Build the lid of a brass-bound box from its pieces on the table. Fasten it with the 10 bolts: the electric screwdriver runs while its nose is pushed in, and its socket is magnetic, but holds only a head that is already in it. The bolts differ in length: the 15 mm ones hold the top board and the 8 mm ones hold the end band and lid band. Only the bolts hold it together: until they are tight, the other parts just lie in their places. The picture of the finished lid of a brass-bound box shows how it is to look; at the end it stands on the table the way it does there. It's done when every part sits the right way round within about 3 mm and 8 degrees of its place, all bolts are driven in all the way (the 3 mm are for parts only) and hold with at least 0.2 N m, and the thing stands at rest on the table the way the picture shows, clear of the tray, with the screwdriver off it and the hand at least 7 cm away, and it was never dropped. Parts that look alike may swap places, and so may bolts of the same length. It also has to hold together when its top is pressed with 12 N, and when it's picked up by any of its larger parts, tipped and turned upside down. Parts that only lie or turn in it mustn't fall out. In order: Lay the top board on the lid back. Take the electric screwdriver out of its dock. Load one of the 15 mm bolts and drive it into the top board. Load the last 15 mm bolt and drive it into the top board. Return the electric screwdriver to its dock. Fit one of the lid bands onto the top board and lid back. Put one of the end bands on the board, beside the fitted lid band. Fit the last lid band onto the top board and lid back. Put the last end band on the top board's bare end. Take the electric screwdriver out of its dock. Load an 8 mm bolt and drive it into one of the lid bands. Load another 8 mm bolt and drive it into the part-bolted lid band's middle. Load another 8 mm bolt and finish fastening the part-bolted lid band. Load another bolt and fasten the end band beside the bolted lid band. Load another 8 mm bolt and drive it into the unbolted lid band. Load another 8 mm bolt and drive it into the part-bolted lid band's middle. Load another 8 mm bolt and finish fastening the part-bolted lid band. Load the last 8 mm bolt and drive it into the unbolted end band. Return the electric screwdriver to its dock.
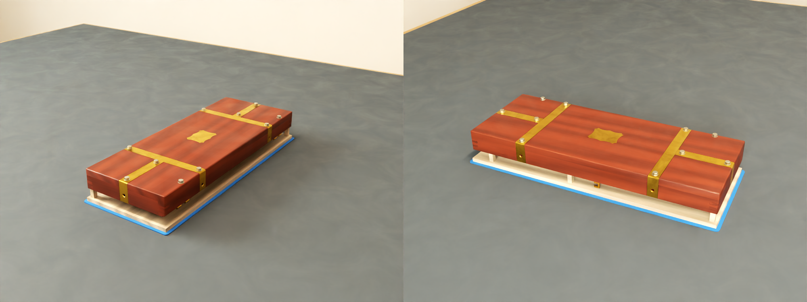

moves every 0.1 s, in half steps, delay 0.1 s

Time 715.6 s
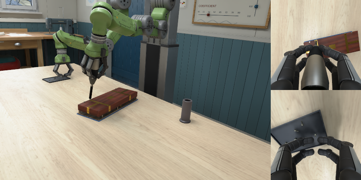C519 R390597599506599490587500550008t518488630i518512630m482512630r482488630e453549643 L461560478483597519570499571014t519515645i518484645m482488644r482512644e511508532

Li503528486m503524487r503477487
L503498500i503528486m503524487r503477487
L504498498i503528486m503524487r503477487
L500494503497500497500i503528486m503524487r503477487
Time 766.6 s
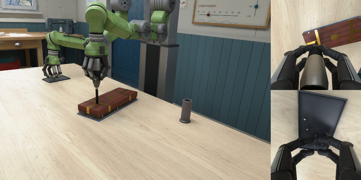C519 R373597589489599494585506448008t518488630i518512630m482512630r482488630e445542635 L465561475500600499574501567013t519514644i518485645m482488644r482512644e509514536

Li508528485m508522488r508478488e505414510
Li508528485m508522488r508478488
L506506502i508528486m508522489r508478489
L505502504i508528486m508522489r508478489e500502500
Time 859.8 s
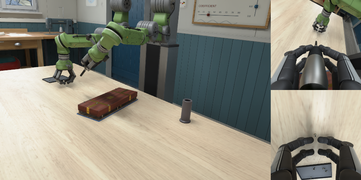C519 R401598566497600503423500436008t518488630i518512630m482512630r482488630e452531624 L451555509449564558555472578012t519513645i518485645m482488644r482511644e519515540

Li509527486m509523488r509477487
Li509527486m509523488r509477487
Li509527486m509523488r509477487
Li509527486m509523488r509477487
Li509527486m509523488r509477487
Li509527486m509523488r509477487
Li509527486m509523488r509477487
Li509527486m509523488r509477487
Li509527486m509523488r509477487
Li509527486m509523488r509477487
Li509527486m509523488r509477487
Li509527486m509523488r509477487
Li509527486m509523488r509477487
Li509527486m509523488r509477487
Li509527486m509523488r509477487
Li509527486m509523488r509477487
Li509527486m509523488r509477487
Li509527486m509523488r509477487
Li509527486m509523488r509477487
Li509527486m509523488r509477487
Li509527486m509523488r509477487
Li509527486m509523488r509477487
Li509527486m509523488r509477487
Li509527486m509523488r509477487
Li509527486m509523488r509477487
Li509527486m509523488r509477487
Li509527486m509523488r509477487
Li509527486m509523488r509477487
Li509527486m509523488r509477487
Li509527486m509523488r509477487
Li509527486m509523488r509477487
Li509527486m509523488r509477487
Li509527486m509523488r509477487
Li509527486m509523488r509477487
Li509527486m509523488r509477487
Li509527486m509523488r509477487
Li509527486m509523488r509477487
Li509527486m509523488r509477487
R500500503500498500500 Li509527486m509523488r509477487
R500504503500496500500 Li509527486m509523488r509477487
R500510503500494500500 Li509527486m509523488r509477487
R500512503500492500500 Li509527486m509523488r509477487
R500512503500492500500 Li509527486m509523488r509477487
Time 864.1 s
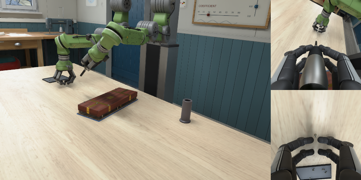C519 R401599566497600503425500434008t518488630i518512630m482512630r482488630e451531624 L451555509449564558555472578012t519513645i518485645m482488644r482511644e519515540

R502510504 Li509527486m509523488r509477487
R500506503 Li509527486m509523488r509477487
R502504501e498510499 Li509527486m509523488r509477487
R502502501 Li509527486m509523488r509477487
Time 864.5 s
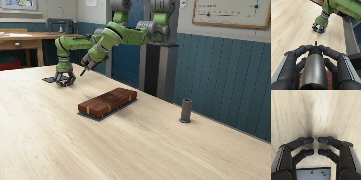C519 R401602566497600503428500431008t518488630i518512630m482512630r482488630e451532624 L451555509449564558555472578012t519513645i518485645m482488644r482511644e519515540

Li509527486m509523488r509477487
R502500504 Li509527486m509523488r509477487
Li509527486m509523488r509477487
Li509527486m509523488r509477487
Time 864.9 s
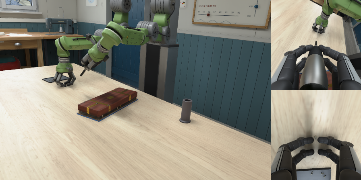C519 R401602566497600503428500431008t518488630i518512630m482512630r482488630e451533624 L451555509449564558556472578012t519513645i518485645m482488644r482511644e519515540

Rt500500501i500500501 Li509527486m509523488r509477487
Li509527486m509523488r509477487
Li509527486m509523488r509477487
R500498503 Li509527486m509523488r509477487
R500496503 Li509527486m509523488r509477487
Li509527486m509523488r509477487
Li509527486m509523488r509477487
Li509527486m509523488r509477487
Li509527486m509523488r509477487
Rt500501499i500499499 Li509527486m509523488r509477487
Rt500505499i500494499m500495500r500505500 Li509527486m509523488r509477487
Rt500505500 Li509527486m509523488r509477487
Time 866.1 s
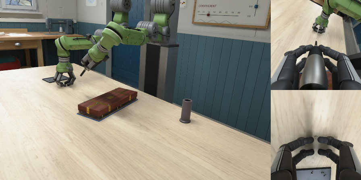C519 R401602566497600503428500431008t518489631i518512631m482512630r482488630e451533624 L451555509449564558555472578012t519513645i518485645m482488644r482511644e519515540

Rt500504500i500495500m500495500r500505500 Li509527486m509523488r509477487
Rt500504500i500496500m500495500r500505500 Li509527486m509523488r509477487
Rt500500499i500498499m500498499r500502499 Li509527486m509523488r509477487
Rt500501499i500496498m500497498r500503498 Li509527486m509523488r509477487
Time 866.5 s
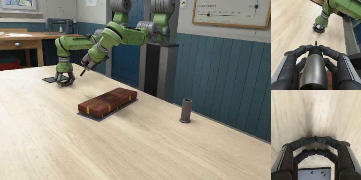C519 R401601566497600503428500431000t518493631i518507631m482507631r482493631e451533624 L451555509449564558555472578012t519513645i518485645m482488644r482511644e519515540

Rt500502499m500496498r500504498 Li509527486m509523488r509477487
Li509527486m509523488r509477487
Li509527486m509523488r509477487
Rt500502498 Li509527486m509523488r509477487
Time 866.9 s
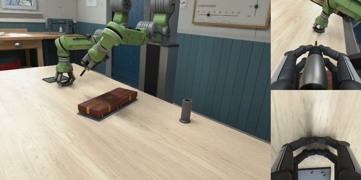C519 R401601566497600503428500431000t518493631i518506631m482506631r482494631e451533624 L451555509449564558555472578012t519513645i518485645m482488644r482511644e519515540

Rr500503498 Li509527486m509523488r509477487
Li509527486m509523488r509477487
Li509527486m509523488r509477487
Li509527486m509523488r509477487
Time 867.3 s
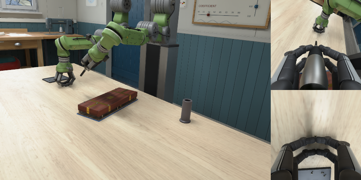C519 R401602566497600503428500431000t518493630i518506631m482506631r482494630e451533624 L451555509449564558555472578012t519513645i518485645m482488644r482511644e519515540

Li509527486m509523488r509477487
Li509527486m509523488r509477487
Li509527486m509523488r509477487
Li509527486m509523488r509477487
Li509527486m509523488r509477487
Li509527486m509523488r509477487
Li509527486m509523488r509477487
Li509527486m509523488r509477487
Li509527486m509523488r509477487
Li509527486m509523488r509477487
L500498503i509527486m509523488r509477487
R502498501 L496500507499502502500i509527486m509523488r509477487
R502496501 L490502515498504506500i509527486m509523488r509477487
R502490501 L481510528498506511500i509527486m509523488r509477487
